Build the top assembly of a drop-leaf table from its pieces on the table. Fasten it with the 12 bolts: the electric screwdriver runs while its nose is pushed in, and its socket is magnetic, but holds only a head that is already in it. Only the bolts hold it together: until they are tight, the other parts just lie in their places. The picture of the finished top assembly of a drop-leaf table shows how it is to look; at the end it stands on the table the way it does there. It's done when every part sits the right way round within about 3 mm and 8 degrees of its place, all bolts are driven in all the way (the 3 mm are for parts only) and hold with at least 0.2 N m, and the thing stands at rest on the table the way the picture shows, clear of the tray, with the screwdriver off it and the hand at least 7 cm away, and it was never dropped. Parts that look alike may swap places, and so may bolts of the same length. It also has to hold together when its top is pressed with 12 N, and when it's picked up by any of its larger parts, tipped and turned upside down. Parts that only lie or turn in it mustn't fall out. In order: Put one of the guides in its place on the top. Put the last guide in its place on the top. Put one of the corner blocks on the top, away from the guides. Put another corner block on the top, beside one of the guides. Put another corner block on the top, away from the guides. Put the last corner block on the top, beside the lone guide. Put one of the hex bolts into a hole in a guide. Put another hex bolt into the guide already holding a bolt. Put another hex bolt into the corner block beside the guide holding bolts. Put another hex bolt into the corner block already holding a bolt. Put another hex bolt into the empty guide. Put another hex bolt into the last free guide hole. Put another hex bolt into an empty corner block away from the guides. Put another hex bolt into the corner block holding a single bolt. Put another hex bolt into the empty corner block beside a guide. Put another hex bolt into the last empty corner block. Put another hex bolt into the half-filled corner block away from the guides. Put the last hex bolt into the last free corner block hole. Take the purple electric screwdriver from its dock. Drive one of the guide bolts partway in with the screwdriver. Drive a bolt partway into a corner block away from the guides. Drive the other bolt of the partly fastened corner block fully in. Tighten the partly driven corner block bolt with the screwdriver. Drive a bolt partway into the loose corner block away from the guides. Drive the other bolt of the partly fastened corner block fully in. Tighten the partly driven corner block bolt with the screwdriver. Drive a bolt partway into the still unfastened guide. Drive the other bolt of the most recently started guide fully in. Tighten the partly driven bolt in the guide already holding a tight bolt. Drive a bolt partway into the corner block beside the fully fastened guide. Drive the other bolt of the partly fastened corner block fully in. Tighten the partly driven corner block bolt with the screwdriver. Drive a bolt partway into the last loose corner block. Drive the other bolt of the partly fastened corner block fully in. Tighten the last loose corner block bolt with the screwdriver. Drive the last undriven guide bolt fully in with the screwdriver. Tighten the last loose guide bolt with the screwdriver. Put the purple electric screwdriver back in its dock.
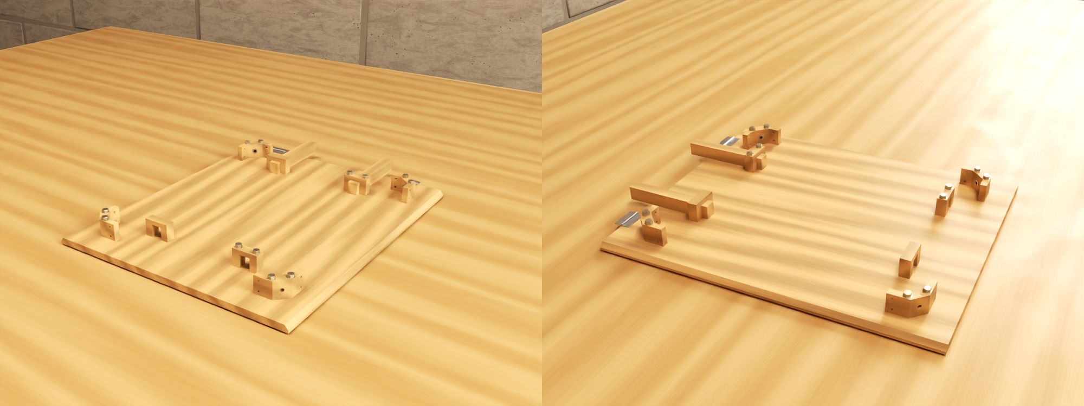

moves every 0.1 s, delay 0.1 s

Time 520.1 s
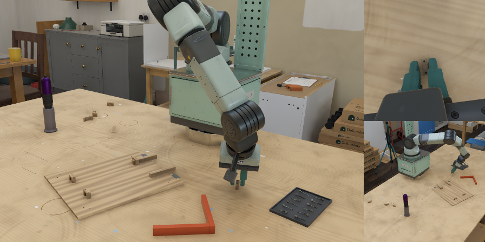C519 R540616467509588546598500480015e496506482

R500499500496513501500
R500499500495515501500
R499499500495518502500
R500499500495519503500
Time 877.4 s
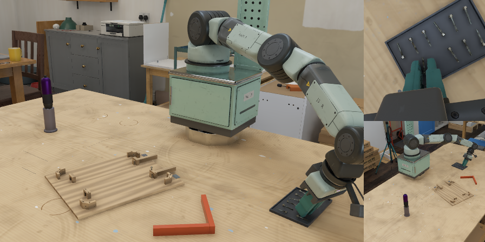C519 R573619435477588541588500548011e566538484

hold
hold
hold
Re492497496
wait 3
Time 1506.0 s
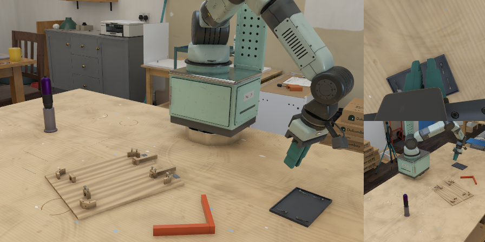C519 R574601458480593530582500557010e539492482

R534521486509498507500
R524524491507498506500
R511522494504499504500
R504515497502500502500
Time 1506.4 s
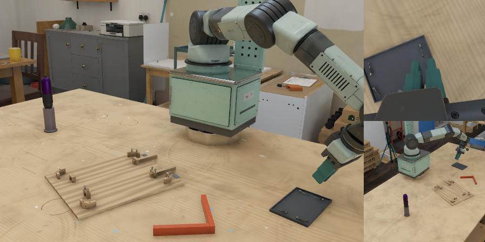C519 R589608453470586541580500560010e556518480

R500508498
hold
hold
R500500500
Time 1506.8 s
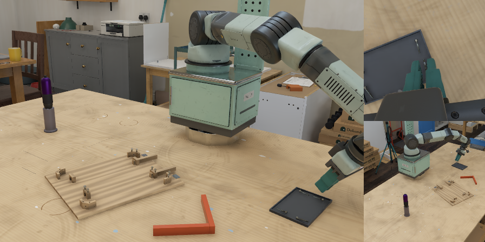C519 R590612452468585543580500560010e560525481

hold
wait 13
R500502500501499501500
R500506500502499502500
R500509500503499502500
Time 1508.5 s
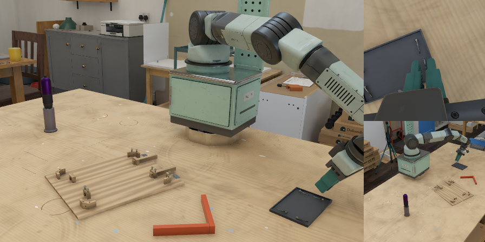C519 R590613452467584543580500560010e560525481

R500511500502500502500
R500510501502500502500
R500507501
R500504499
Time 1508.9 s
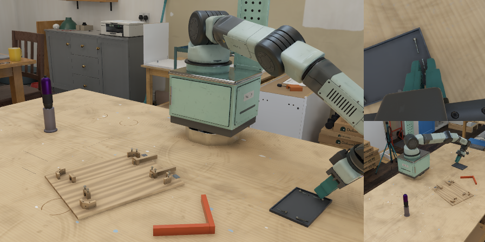C519 R590617452465582546580500561010e563533482

hold
R500501500
hold
hold
hold
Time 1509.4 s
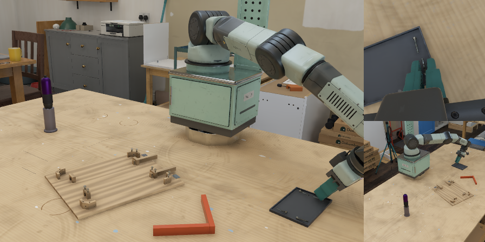C519 R590618452465582546580500561010e564535483

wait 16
R499500500
hold
hold
hold
hold
hold
hold
hold
hold
hold
hold
hold
hold
R500501500
hold
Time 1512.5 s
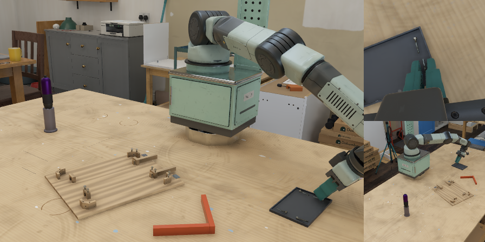C519 R589618452465582546580500561010e564535483

R500502500
hold
hold
R500501500
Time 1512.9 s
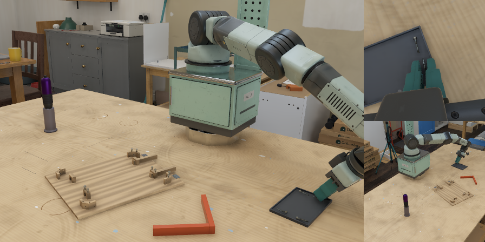C519 R589618452465582546580500561010e564535483

R500502500
hold
R499502499
hold
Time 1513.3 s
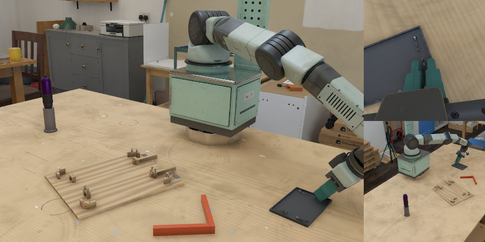C519 R589618452465582546579500561010e564536483

R498501498
hold
hold
hold
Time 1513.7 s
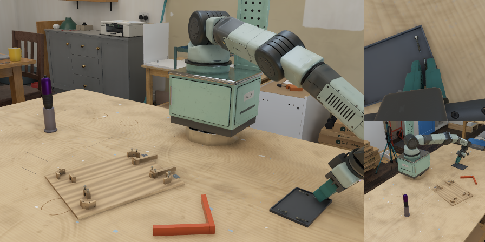C519 R589618451465582546580500561010e564536483

R500501500
hold
R500501500
R500501500
hold
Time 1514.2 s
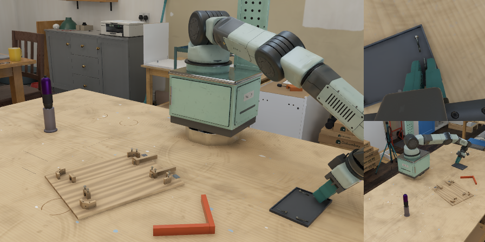C519 R589619451465582546580500561010e564536483

R500501500
R500502500
hold
hold
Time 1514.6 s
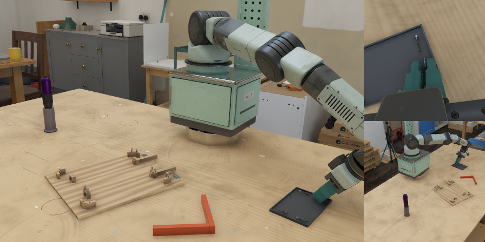C519 R589619451465582546580500561010e564537483

hold
R500501500
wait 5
Re486512495
hold
hold
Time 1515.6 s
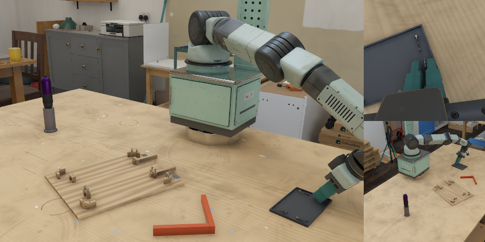C519 R589619452465582546579500561010e563538483

hold
R500501500
hold
hold
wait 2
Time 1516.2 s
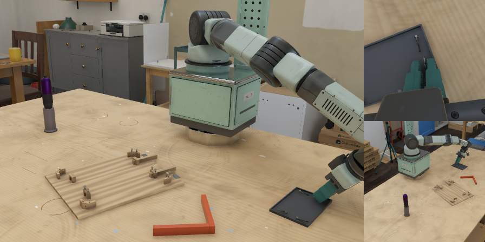C519 R589619451465582546580500561010e561540482

hold
hold
hold
hold
hold
hold
R500501500500500500490
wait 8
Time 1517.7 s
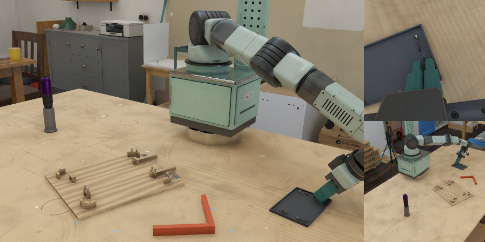C519 R589619451465582546580500561006e561540482

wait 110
R500496500
R500489500
R494479499499502499500
R485470497497506498500
R476471495496511497500
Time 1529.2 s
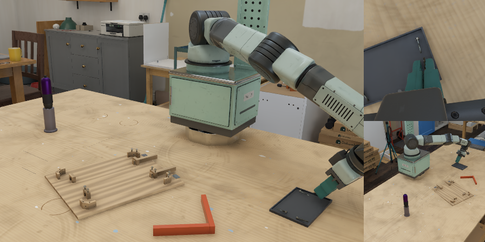C519 R588615451466582546580500560006e558535480

R471476495494514496500e445464487
R469484496493517496500
R470487495492518496500
R468489494491520496500
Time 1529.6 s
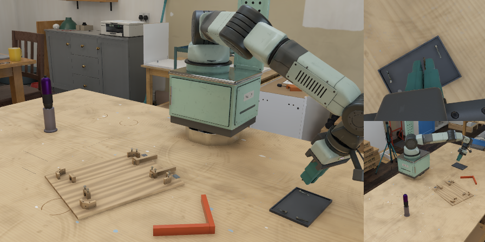C519 R577605450478587543590501544006e536520475

R463491493490521496500
R459492493489523497500
R455492493487525498500
R452493493486527500500
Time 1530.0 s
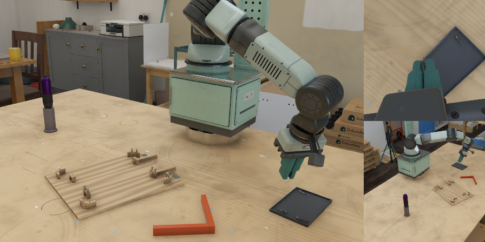C519 R563602447494594535599500516006e515508477

R452494494486528501500
R454495495486528502500
R452496495486527503500
R452496495486528505500
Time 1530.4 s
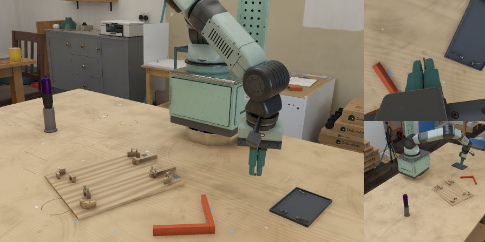C519 R543599445503599515597500477006e497493485

R454497494487527507500
R454498494488527508500
R453499494488528509500
R453499495489528510500
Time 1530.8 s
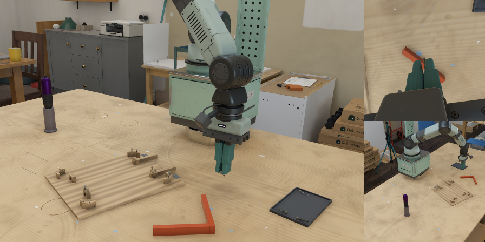C519 R524598443497600496581500441006e494481493

R455499495490528511500
R455500495492528513500
R457500494493528513500
R457500493494528514500
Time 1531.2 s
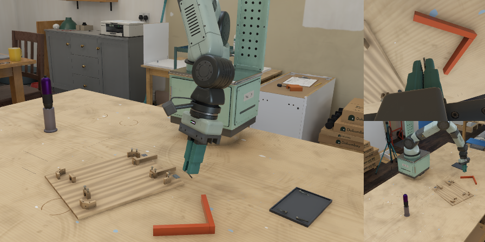C519 R505598441478597487551500414006e502475494

R457501494495528515500
R456502494497527515500
R456503493499528515500
R458503492500527514500
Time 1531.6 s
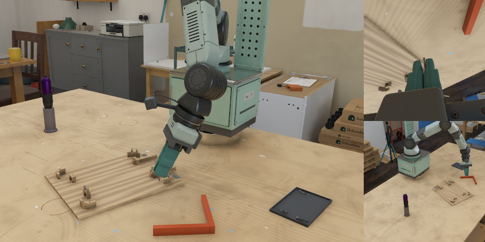C519 R487598438455589494514500401006e508479489

R460504492501525514500
R463505493502523513500
R466506494503522512500
R469508494503520511500
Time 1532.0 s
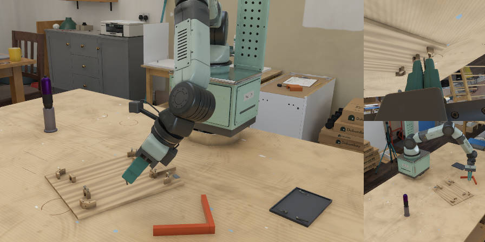C519 R470599435440579514477501403006e507493482

R471509494503518509500
R476510494504516508500
R479512495504515507500
R486512498503511505500
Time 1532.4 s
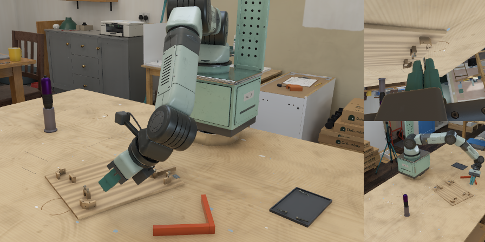C519 R458603433437569535452501412006e505514477

R492510499501506503500
R498505499500502502500
hold
hold
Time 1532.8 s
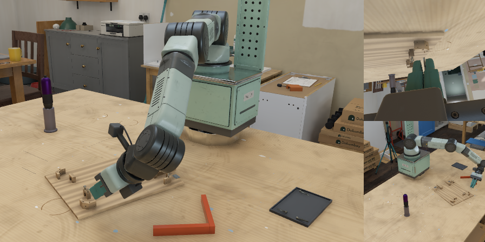C519 R454607433438565544442500418006e504529477

hold
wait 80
R498500501
R494500504501499499500
R490503507
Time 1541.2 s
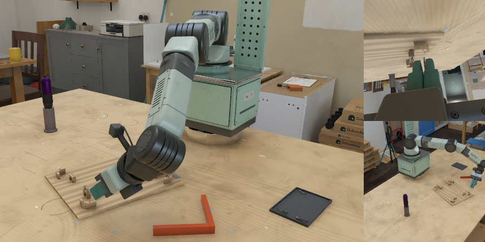C519 R454607433438565544442500418006e505529477

R490508508501499499500
R492510507
R496509504
R499506501
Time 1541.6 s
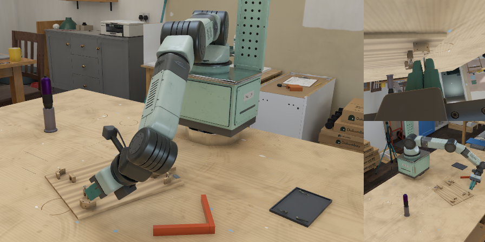C519 R450610436438565544444502418006e502528477

hold
hold
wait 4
R500501500
hold
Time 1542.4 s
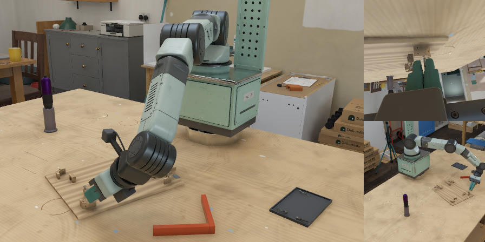C519 R450611436438565544444502417006e502529477

hold
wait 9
R500501500
R500502500
R500503500
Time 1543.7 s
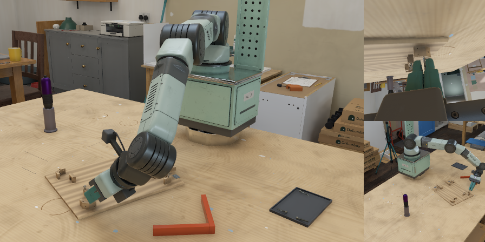C519 R450611436438565544444502418006e502530477

R500502500
R500502500
R500502500
R500502500
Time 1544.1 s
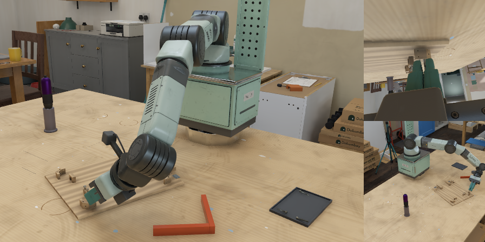C519 R450612436438565544444502418006e502531477

R500502500
R500503500
R500503500
R500502500
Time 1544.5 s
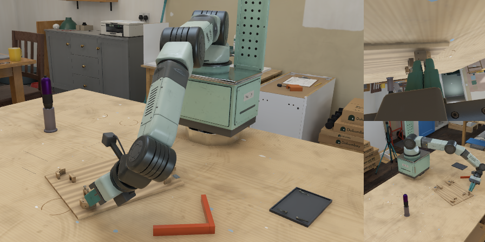C519 R450613436438565544443502418006e502532477

hold
R500501500
hold
hold
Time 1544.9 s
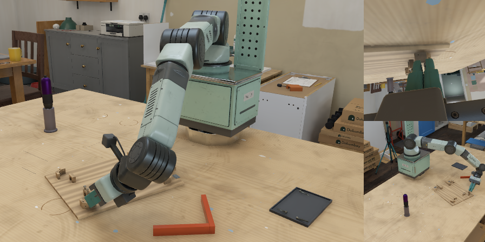C519 R450614436438565544444502417006e502532477

Re491501502
hold
hold
hold
